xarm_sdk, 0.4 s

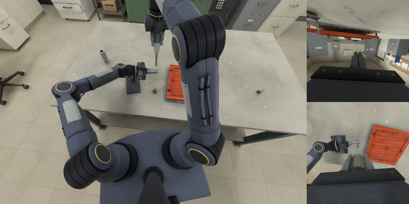R 562 -112 303, 0 0 -100, -2 -100 0, 34. L 560 -110 94, -2 -98 -18, 100 -2 0, 2. Base. Camera 37 -10 690, 45 -7 -89, -16 -99 0
right.set_servo_cartesian([561.8, -111.9, 302.7, -179.9, 0.3, -1.0])
right.set_gripper_position(265)
left.set_servo_cartesian([560.2, -110.0, 94.3, 179.1, 79.6, 87.9])
left.set_gripper_position(14)
base.move(0.0, 0.0, 0.0)

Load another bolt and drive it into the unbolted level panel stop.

right.set_servo_cartesian([560.2, -117.2, 287.9, -180.1, 0.2, -1.1])
right.set_gripper_position(8)
left.set_servo_cartesian([560.1, -109.9, 94.4, 179.1, 79.5, 87.8])
left.set_gripper_position(0)
base.move(-0.1, 0.0, 0.0)
